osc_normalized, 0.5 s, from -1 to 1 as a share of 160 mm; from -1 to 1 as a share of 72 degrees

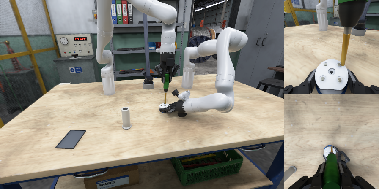R 377 29 192, 0 1 -100, 0 100 1, 29. L 404 25 18, -74 -53 -42, -58 81 0, 65. Camera 1072 -216 415, -91 13 -40, 16 99 -2

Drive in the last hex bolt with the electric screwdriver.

[0.002, 0.003, -0.004, 0.000, 0.000, 0.000, 1.00, 0.000, 0.000, 0.000, 0.000, 0.000, 0.000, -0.40]
